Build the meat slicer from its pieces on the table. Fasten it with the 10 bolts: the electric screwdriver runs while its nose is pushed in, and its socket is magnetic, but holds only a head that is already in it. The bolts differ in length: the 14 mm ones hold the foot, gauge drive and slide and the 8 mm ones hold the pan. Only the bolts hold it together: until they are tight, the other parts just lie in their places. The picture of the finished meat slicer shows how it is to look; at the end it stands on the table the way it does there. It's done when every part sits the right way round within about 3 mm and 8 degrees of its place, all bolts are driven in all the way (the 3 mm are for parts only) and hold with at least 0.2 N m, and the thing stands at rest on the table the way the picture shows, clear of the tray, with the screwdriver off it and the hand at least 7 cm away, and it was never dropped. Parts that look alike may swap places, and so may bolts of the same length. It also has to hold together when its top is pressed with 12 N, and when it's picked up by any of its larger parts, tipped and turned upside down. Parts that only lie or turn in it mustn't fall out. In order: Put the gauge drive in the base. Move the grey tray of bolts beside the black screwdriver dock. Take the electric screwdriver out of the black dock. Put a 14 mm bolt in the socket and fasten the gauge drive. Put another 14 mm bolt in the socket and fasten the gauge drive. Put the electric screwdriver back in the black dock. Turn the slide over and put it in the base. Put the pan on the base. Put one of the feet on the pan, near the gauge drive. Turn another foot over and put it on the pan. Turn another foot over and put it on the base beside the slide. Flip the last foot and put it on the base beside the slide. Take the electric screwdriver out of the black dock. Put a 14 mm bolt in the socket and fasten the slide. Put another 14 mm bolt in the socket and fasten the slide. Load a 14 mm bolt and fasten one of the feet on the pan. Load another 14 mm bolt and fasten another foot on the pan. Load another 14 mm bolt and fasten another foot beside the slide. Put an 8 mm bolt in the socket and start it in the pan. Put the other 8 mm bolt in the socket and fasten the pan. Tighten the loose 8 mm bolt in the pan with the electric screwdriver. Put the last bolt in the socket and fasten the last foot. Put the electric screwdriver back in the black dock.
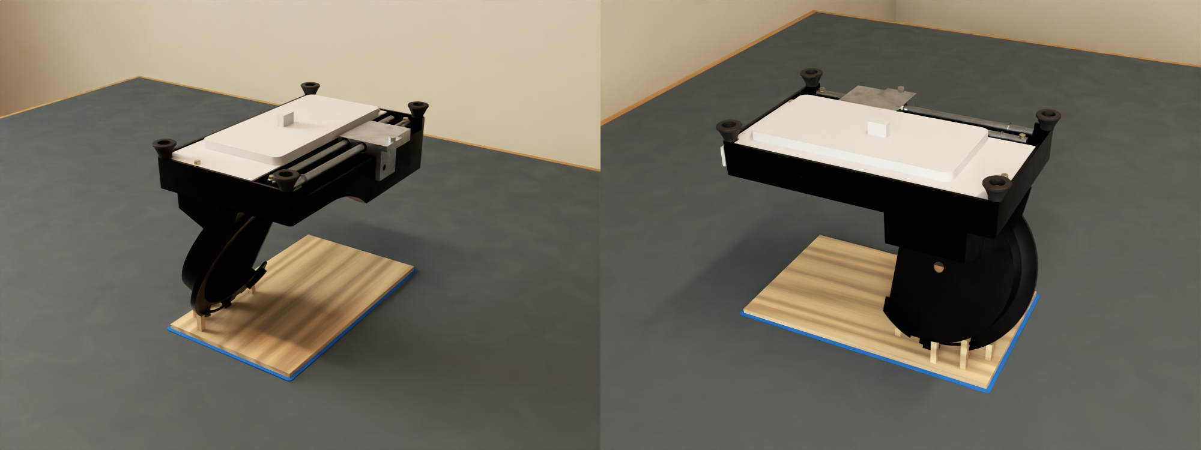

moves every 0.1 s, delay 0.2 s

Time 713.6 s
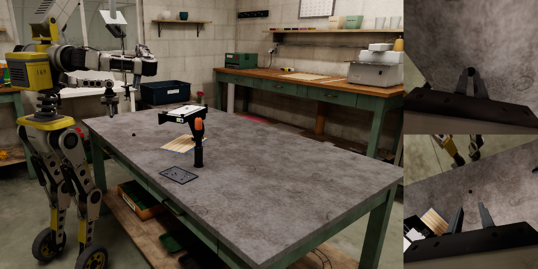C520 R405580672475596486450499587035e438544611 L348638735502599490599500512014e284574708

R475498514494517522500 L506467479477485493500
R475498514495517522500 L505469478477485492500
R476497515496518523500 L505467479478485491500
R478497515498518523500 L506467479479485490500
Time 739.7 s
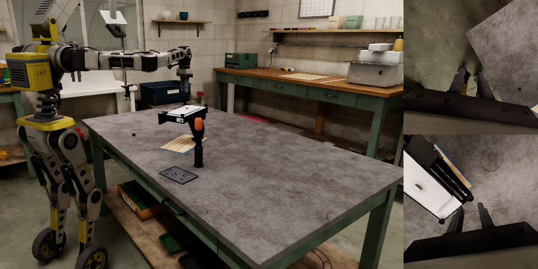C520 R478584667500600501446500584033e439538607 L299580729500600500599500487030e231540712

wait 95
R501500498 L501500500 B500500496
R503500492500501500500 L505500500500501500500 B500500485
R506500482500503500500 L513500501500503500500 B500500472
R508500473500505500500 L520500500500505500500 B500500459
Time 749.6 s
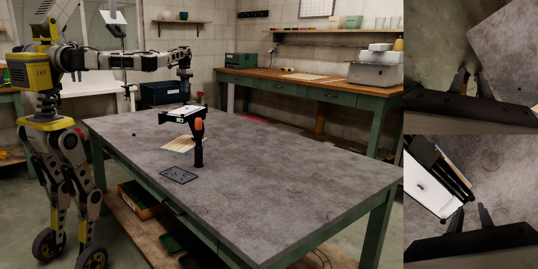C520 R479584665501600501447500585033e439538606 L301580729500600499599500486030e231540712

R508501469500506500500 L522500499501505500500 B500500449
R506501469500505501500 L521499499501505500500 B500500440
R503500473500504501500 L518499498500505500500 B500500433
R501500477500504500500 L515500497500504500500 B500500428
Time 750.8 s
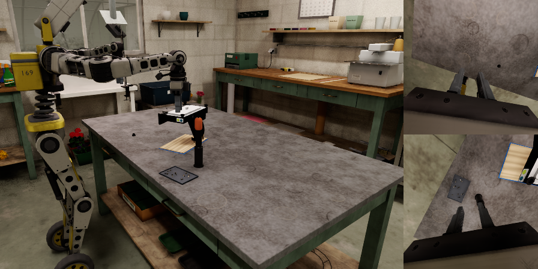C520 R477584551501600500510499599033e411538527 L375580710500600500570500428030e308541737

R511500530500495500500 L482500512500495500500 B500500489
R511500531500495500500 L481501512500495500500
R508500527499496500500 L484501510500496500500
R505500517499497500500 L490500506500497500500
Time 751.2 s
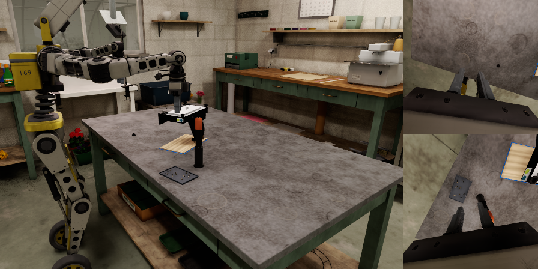C520 R478584552500600501509499600033e410538527 L374580711500600500570500429030e311541738

R503500507 L496499503
hold
R500500500 L500500500
hold
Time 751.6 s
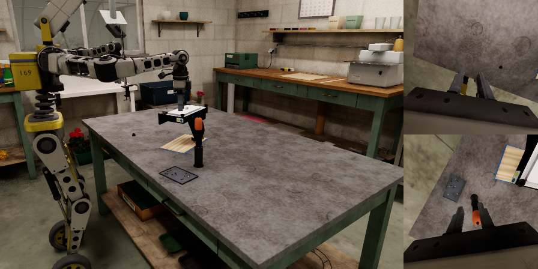C520 R480584559500600500506500600033e413538533 L370580713500600500573500431030e305541739

R500500501 L499500500
hold
R500500500 L500500500
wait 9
L501501499
L502504496
L505509492500499500500
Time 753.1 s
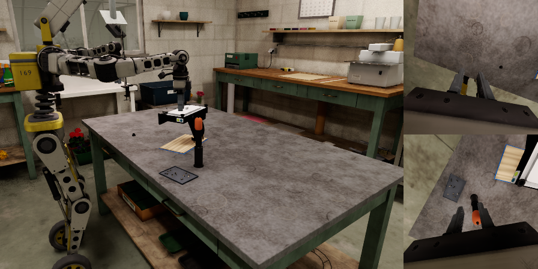C520 R480584559500600500506500600033e413538533 L370580713500600500573500431030e305541739

L510515486500498500500
L513521481500498500500
L515527477500498500500
L516531475500497500500
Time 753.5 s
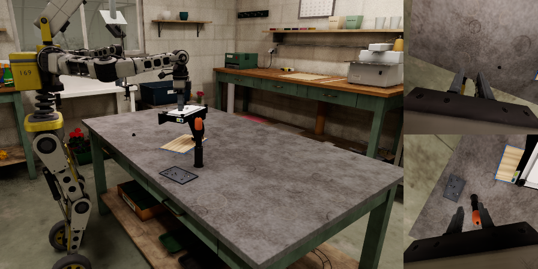C520 R480584559500600500506500600033e413538533 L374585709500600500574500433030e308543739

L517531473500497500500
L517530471500497500500
L518530471500497499500
L518530472500497499500
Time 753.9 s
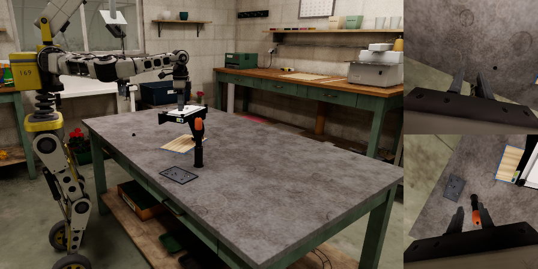C520 R480584559500600500506500600033e413538533 L381598697500600500577501436030e318549735

L518530471500497500500
L519530471500497500500e525514481
L518530472499497500500
L517530473500497499500
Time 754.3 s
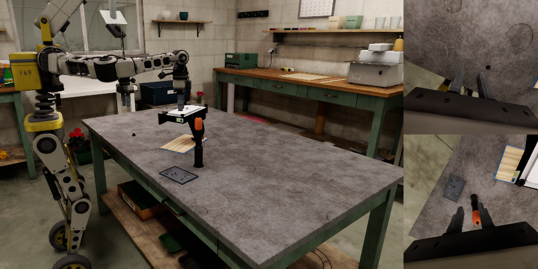C520 R480584559500600500506500600033e413538533 L389612684499600500580501439030e330557728

L517530473500497499500
L517528473500497500500
L515524476
L511519481500499499500
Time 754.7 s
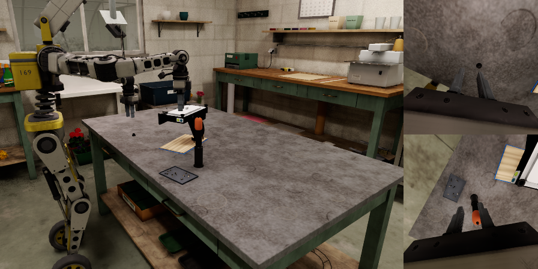C520 R480584559500600500506500600033e413538533 L397625672499600500582501443030e340564718

L508512488
L505507493500499500500
L502503497500499500500
hold
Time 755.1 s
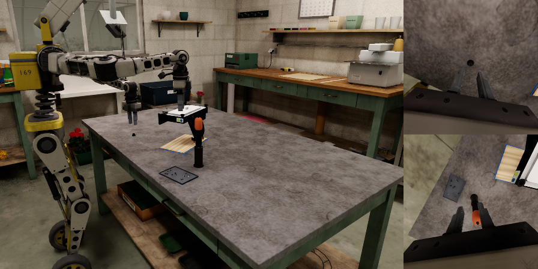C520 R480584559500600500506500600033e413538533 L401633665500600500583500445030e345569710

hold
hold
hold
hold
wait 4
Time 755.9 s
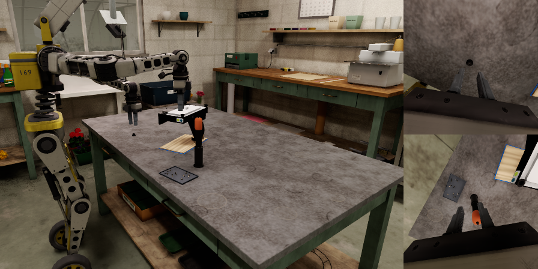C520 R480584559500600500506500600033e413538533 L401633664500600500584500445030e346569709

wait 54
L500503500
L500508501
L499516501
L498523500e498507498
L497524500
L499520500
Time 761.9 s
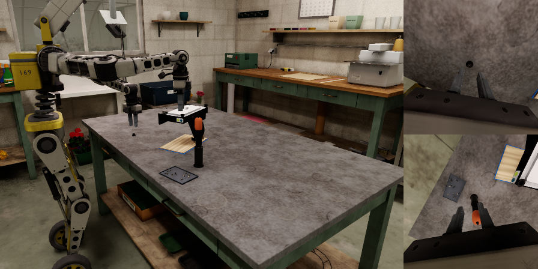C520 R480584559500600500506500600033e413538533 L401637665500600500584500445030e345571708

L499516500
L499512501500500500496
L500507501
L501503501
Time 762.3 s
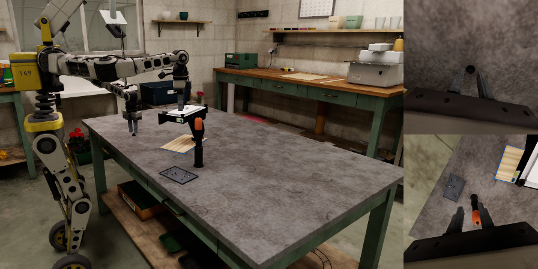C520 R480584559500600500506500600033e413539533 L401646665500600500584501445030e345574706

L500501500
hold
L500500500500500500484
hold
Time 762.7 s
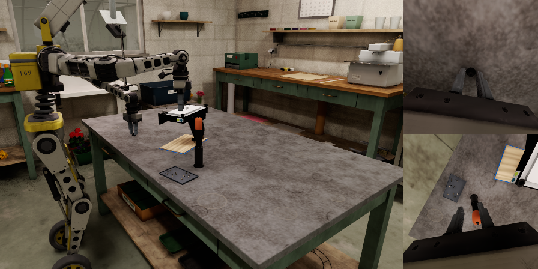C520 R480584559500600500506500600033e413539533 L401648665500600500584501445026e344575706

L500500500500500500494
L500500500
L500500500500500500493
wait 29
R499500501
R496500504500501502500 L500498500
R492500509501503505504 L500494500
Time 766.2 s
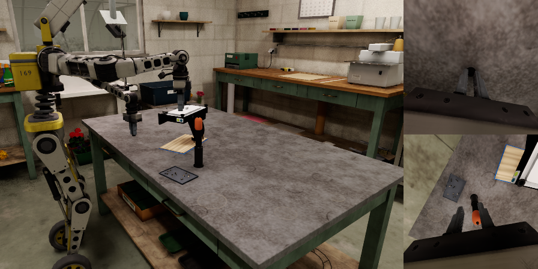C520 R480584559500600500506500600033e413539533 L401648665499600500584501445014e344575706

R484500518502507510500 L501488500498499501500
R476500525502509514500 L501482499496497502500
R471500532503511517500 L500477498492494504500
R467499536504513519500 L498473497488491506500
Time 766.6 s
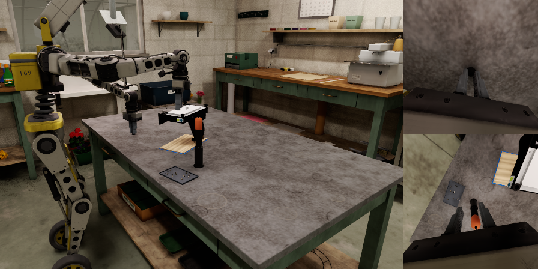C520 R476584563492600502511499599037e414539535 L401645665499600499584500446014e344574707

R466498538505513520500e504504512 L498471495483488508500
R467498539506513520500e503502509 L498469494480486509500
R468497540508514519500 L499469494478485509500e491497510
R467496541509514519500 L499468494478485508500
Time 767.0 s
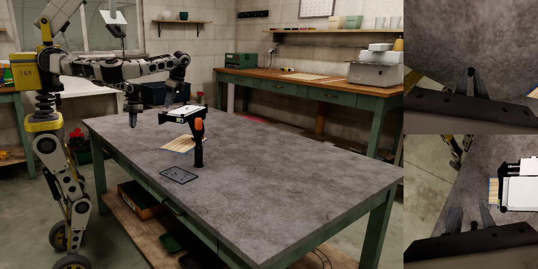C520 R462583579466593511529499596037e416541541 L400634664492598481591499458014e343572710

R466496541510513519500 L500467494477485506500
R466497541511513518504 L500468494477485504500
R467496541512514517500 L502467495477485503500
R467496542513514517497 L502466494477485502500
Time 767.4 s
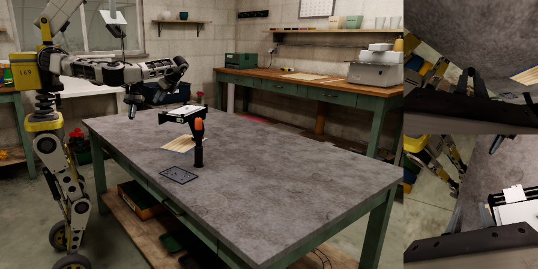C520 R447582596445578531548500588037e416545542 L400619661490584447598499480014e338572715

R468495542513514517500 L502465495477485500500
R469494542514514516500 L502466496477485499500
R470494541515514514500e488516486 L503465497476485498500
R471495540516514514500 L504465497476485496500
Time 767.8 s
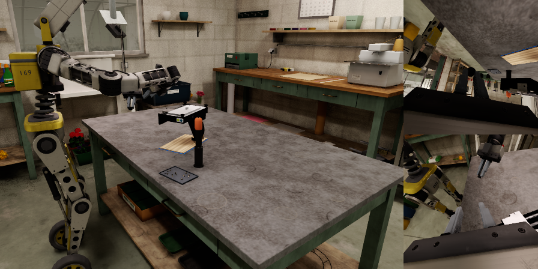C520 R433580615436555555565500576038e413554538 L401604659503561421600499504014e329576718

R472495540517515513500 L505465498477485495500
R472495539517515512500 L505466499478485494500
R475495535516513510500 L504469500481486493500
R480496530514511508500e485528502 L503473501484488494500e482512495
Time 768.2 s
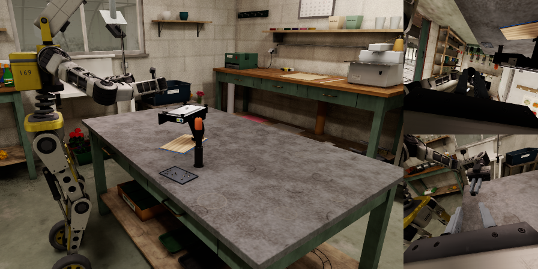C520 R420578632441526577580500561038e408562533 L403588657526529408596499527014e318582719

R486498521510508506500 L502481500488492496500
R492499512506505503500e489518503 L502490500493496497500
R497499506503503501500 L501495500497498498500
hold
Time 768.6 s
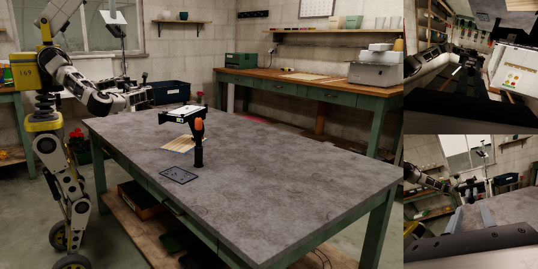C520 R410576645453503588588501547038e402573534 L404577658543503410590500544014e309587716

R500500500
hold
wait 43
R499500502
R498500506
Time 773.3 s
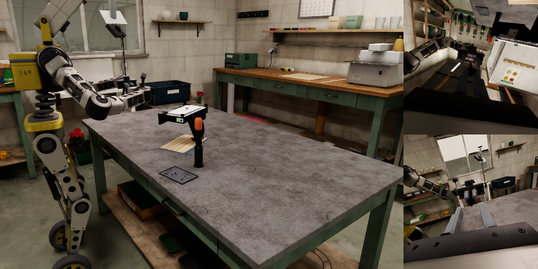C520 R410576647455500589589501545038e400575534 L404575658545500411589500545014e309588716

R495500510
R494500513
R493500514
R493500513
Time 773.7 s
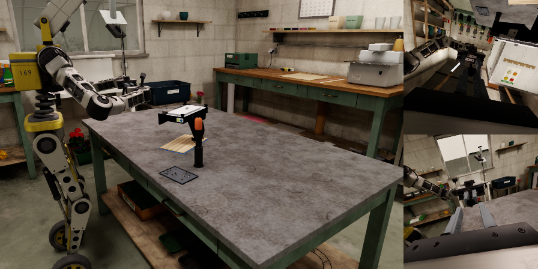C520 R408576650455500589589501545038e400576536 L404575658545500411589500545014e309588716

R495500511
R496500509500500500495
R498500506
R498500503
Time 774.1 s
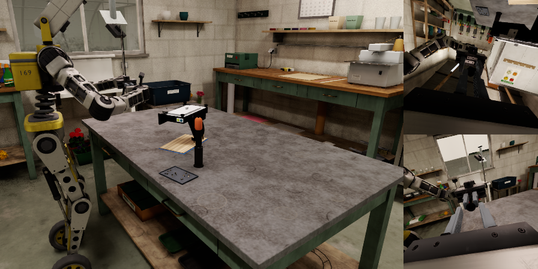C520 R405576655455500589589501545038e401577540 L404575658545500411589500545014e309588716

R499500501
hold
R500500500500500500479
hold
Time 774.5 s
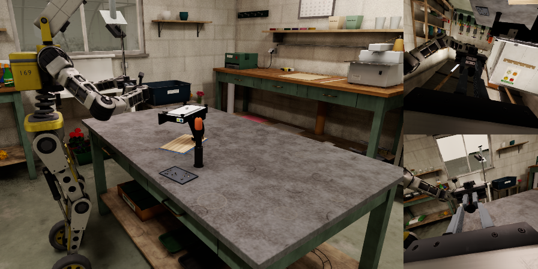C520 R405576657455500589589501545033e402578541 L404575658545500411589500545014e309588716

R500500500500500500490
R500500500500500500490
R500500500500500500490
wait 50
L500500500500500500514
L500500500500500500510
hold
hold
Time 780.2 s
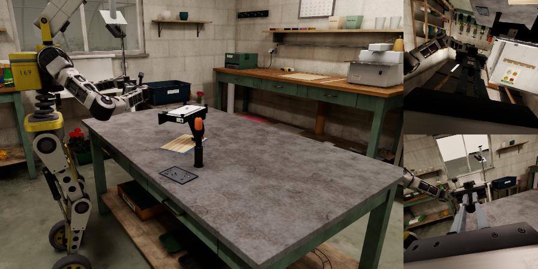C520 R405576657455500589589501545022e402578541 L404575658545500411589500545016e309588716

L500500500500500500506
L499500502
L497500506
R500500499 L493500512
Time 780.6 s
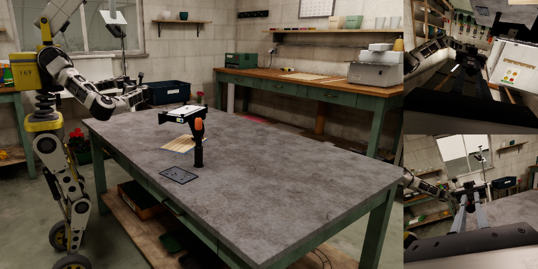C520 R405576657455500589589501545022e402578541 L404575658545500411589500545029e309588716

R501500498 L489500518501501500500
R502500496499499499500 L486501524503503501500
R502501494497496498500 L484502525507507503500
R502503493493491495500 L483503523514512506500
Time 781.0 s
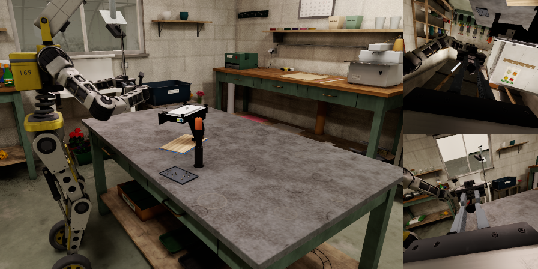C520 R405576656455500589589501545022e402578541 L401575663545501411589500545030e306587717

R503505492488485492500 L482504521520516507500
R503507491485481489500 L482505522522517506500
R504507491485479487500 L482505523523518505500
R504507489486478486500 L482504523524519504500
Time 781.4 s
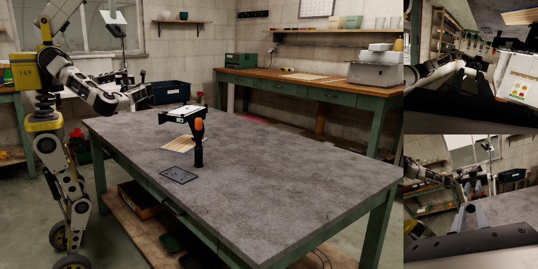C520 R406577653444513582582500557022e406572543 L394577673529522407596499529030e307578725

R504506488487478485500 L483504523525519502500
R505506488488477484500 L483504523525519500500
R506506489490477484500 L483503523525519498500
R507505489492477484500e510477529 L484503525524519497500e507472509
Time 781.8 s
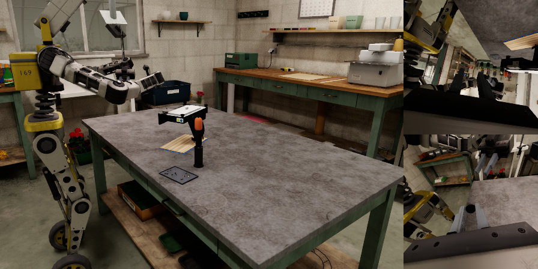C520 R408580648427541554559499581022e415563555 L386579683501555417600499501030e315567730

R507504488494476483500 L485502526524519495500e500464512
R508504488496475483500 L486501527523519493500e494463512
R509505489497475484500 L487502526523519491500e490467510
R510505490498475484500e503478518 L488502526522518490500
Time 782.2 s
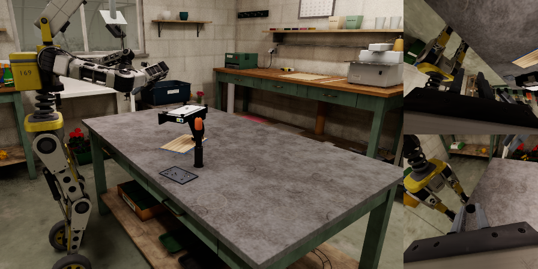C520 R411582643427565521527499596022e419553567 L379580694485582445596499472030e318554734

R511504490500475485500e503472512 L489501526521518489500e483486506
R512504490502475486500e502473507 L490500526519518487500
R512504490504474487500e502476504 L492499521516515488500
R511504490504473488500 L494500514511511492500
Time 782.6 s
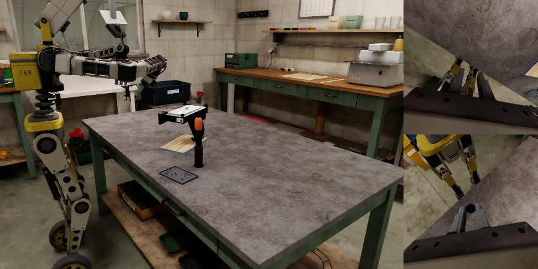C520 R415584639442581494488499599022e420543575 L373581706488597480584500446030e313544737

R512502491505473489500 L497499508506506495500
R512502492506473490500 L499499503503502498500
R511503492507473491500
R511503493507473492500
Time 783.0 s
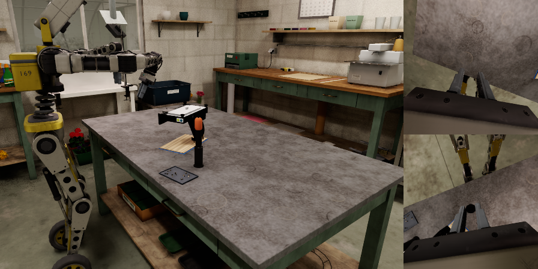C520 R420586634464591480449499586022e421536576 L370580713500600499573500432030e305543739

R512503493507473494500e501495488
R511503493507472495500
R511503493507471496500
R511503493507471497500
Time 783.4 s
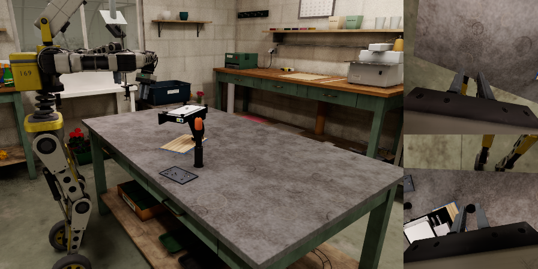C520 R425587631484597479419499558022e421534571 L370581713500600500573500432030e305542739

R510503494507471499500
R509502494506471499500
R509501494505471500500
R510501494505470500500e499498486
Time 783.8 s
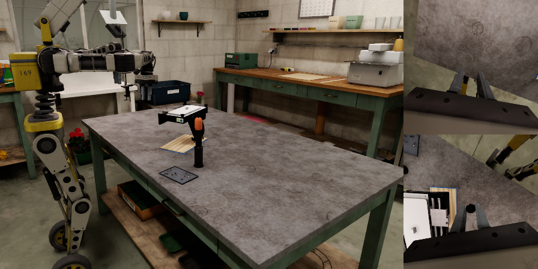C520 R430589628496599486401499517022e421535564 L370581713500600500573500432030e305542739

R510502494504470501500
R510502493503471501500
R509503493503471501500
R508503494503470501500
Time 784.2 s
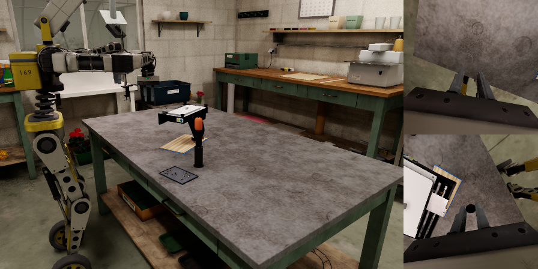C520 R434589625501600493404499472022e421535558 L370580713500600500573500432030e305542739

R508503493502470502500
R509502493501470502500
R509502493501471501500
R509502493501471501500
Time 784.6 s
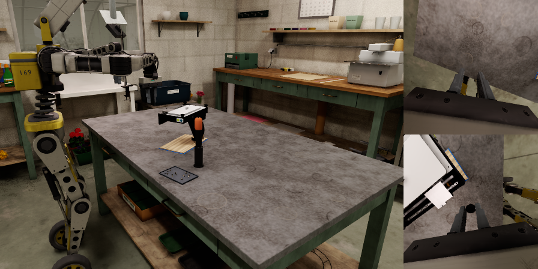C520 R438590622500600498426499432022e420536553 L370581713500600500573500432030e305542739

R508502492501470500500
R508502492500470500500
R509502492500470500500
R509503492500470501500
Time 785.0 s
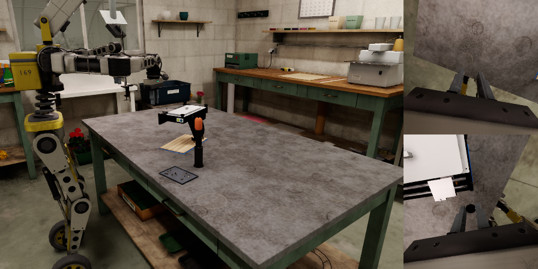C520 R442591619499600500463500407022e419537551 L370581713500600500573500432030e305542739

R509503492500471500500
R509502493500472500500
R507502494500476500500
R504501496500483500500
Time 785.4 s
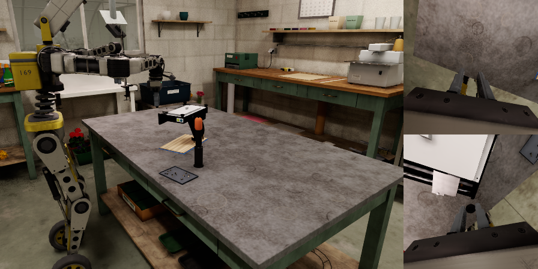C520 R446593615499600500508500400022e419538549 L370581713500600500573500432030e305542739

R503500497500490500500
hold
hold
hold
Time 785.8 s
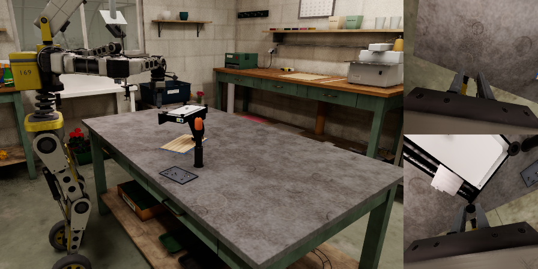C520 R448593613499600500535500406022e419538548 L370581713500600500573500432030e305542739

hold
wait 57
R500503500
R500506500
R500510500
